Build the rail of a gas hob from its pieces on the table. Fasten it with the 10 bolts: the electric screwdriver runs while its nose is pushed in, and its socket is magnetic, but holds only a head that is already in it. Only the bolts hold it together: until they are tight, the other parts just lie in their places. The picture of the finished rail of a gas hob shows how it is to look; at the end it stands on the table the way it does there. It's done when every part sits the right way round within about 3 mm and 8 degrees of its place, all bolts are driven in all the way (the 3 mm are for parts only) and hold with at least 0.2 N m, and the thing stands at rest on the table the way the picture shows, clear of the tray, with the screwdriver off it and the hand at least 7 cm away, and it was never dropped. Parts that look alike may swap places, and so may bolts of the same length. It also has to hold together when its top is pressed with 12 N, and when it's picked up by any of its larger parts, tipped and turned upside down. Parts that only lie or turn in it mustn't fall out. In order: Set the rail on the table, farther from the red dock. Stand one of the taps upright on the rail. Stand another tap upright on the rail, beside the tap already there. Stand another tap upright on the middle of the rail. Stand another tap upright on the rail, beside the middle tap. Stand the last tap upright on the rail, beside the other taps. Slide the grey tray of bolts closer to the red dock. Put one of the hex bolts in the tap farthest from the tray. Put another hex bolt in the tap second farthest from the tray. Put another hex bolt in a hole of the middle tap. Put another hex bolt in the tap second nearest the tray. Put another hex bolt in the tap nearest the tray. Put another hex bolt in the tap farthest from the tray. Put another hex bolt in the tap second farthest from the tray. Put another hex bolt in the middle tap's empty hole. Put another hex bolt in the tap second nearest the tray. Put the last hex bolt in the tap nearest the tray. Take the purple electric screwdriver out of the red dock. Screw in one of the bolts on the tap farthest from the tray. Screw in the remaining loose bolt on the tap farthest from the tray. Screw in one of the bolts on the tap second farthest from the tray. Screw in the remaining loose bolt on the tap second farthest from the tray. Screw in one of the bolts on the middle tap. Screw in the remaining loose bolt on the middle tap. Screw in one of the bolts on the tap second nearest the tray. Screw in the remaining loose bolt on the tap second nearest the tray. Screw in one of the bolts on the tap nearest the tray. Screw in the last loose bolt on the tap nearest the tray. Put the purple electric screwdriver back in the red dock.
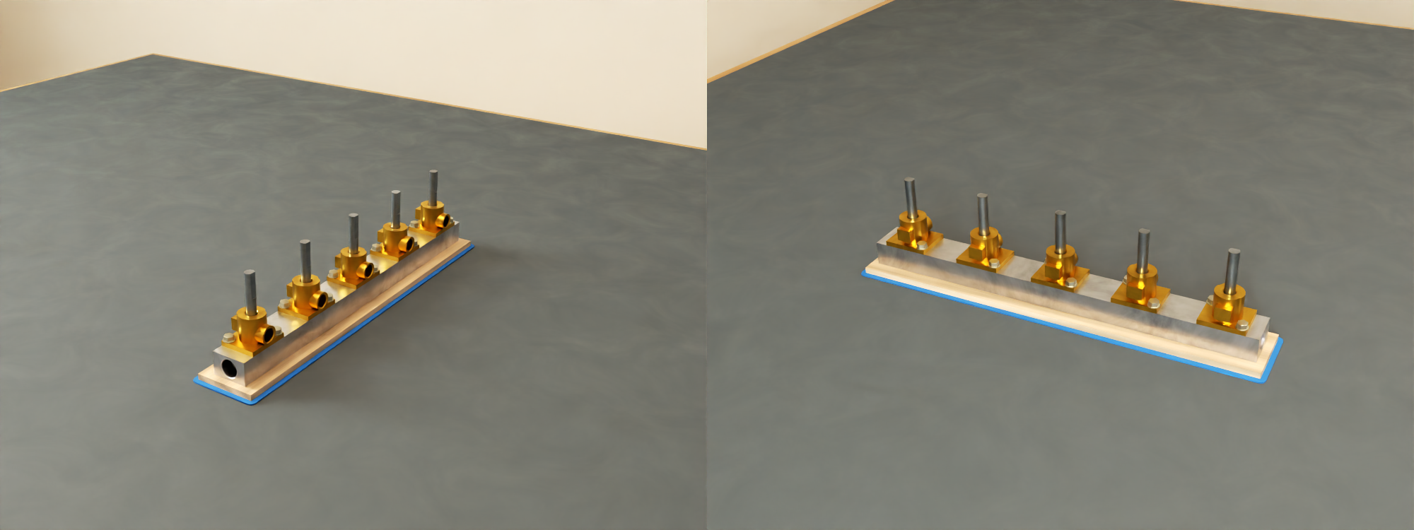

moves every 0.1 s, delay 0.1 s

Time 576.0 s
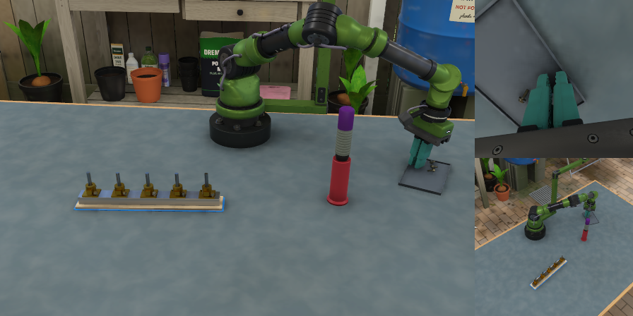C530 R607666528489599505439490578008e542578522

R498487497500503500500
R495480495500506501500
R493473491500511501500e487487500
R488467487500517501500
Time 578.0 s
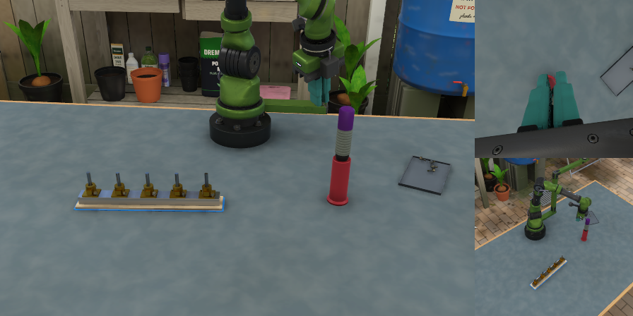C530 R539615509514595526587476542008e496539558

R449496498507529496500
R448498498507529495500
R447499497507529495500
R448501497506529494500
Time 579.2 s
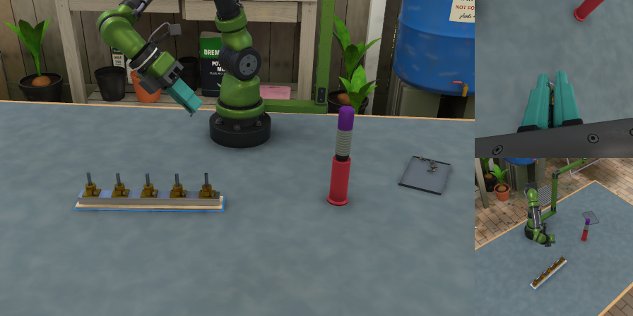C530 R473618506568573496546452425008e480540562

R449513500506526485500
R451514500506525484500e464520483
R452515498506524483500e465524480
R454518496507522482500
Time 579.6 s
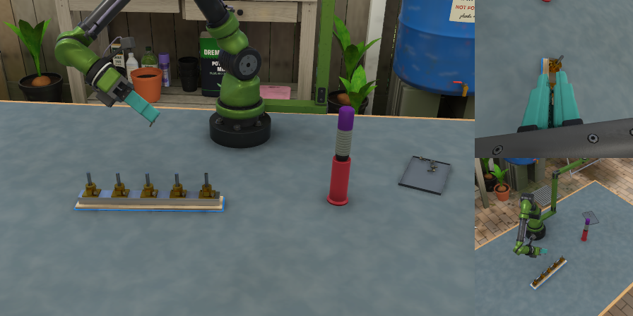C530 R451623506578557473503454411008e465547556

R454522496508521481500e459537483
R454524495508520479500
R457526492508517477500e458549490
R460527491508515477500
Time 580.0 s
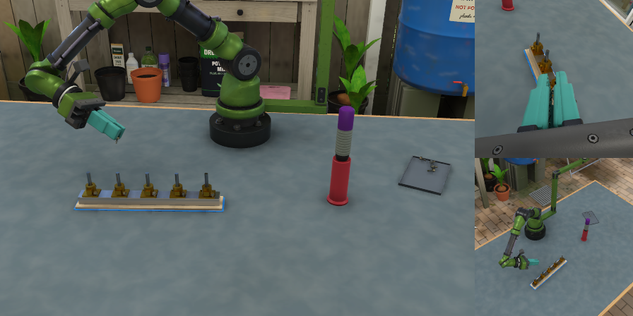C530 R431633504581537455464470412008e447563549

R465527489508512479500
R471526489506509483500
R478526489504506487500
R484525490503503491500
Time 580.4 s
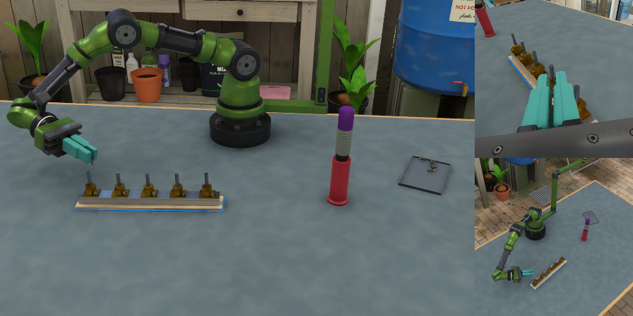C530 R417645500581519445445493417008e432586548

R491521491
R497515492500501499500
R500510493
R501506495
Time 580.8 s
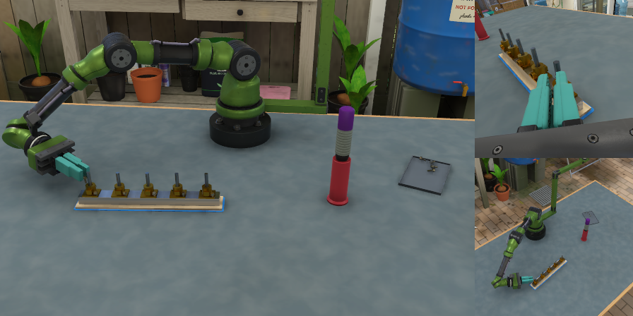C530 R413653496581515443443498418008e428599547

R502504496
hold
hold
R500500500
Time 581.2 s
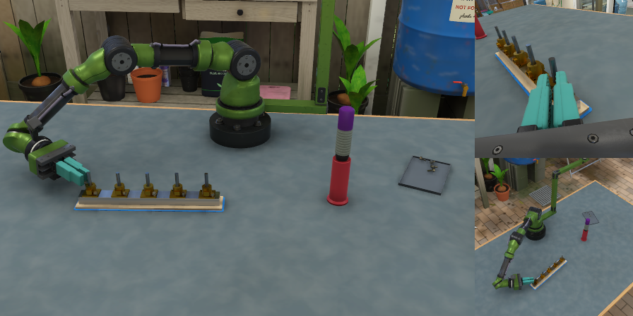C530 R414654495581515443443498418008e428601546

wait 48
R500501500
R500502500
R500503500
hold
R500501499
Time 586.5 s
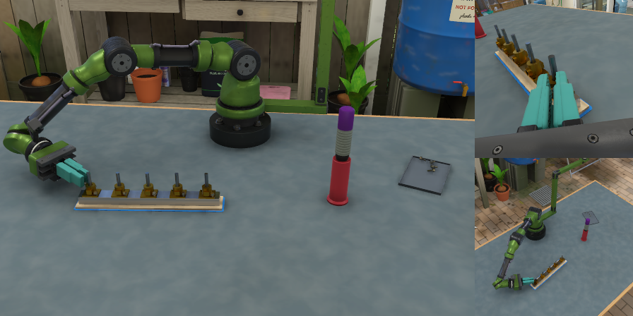C530 R414655495581515443443498418008e428602546

hold
R500501499
hold
R501501500
